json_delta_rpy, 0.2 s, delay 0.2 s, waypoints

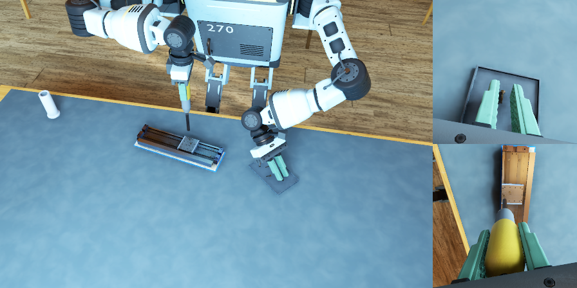R 419 -104 253, 0 -1 -100, 100 7 0, 34. L 510 228 27, 50 55 -67, 74 -67 0, 16. Base. Camera 1236 161 1013, -63 -13 -76, -19 98 -1

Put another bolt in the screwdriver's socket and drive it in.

{"right": {"position": {"x": -0.6, "y": 0.7, "z": 0.2}, "rotation": {"roll": -0.1, "pitch": -0.1, "yaw": 0.0}, "grip": 0.00}, "left": {"position": {"x": -0.5, "y": -1.2, "z": 3.5}, "rotation": {"roll": -7.6, "pitch": 7.2, "yaw": -0.5}}, "base": {"forward": 0.0, "left": 0.1, "turn_left": 0.0}}
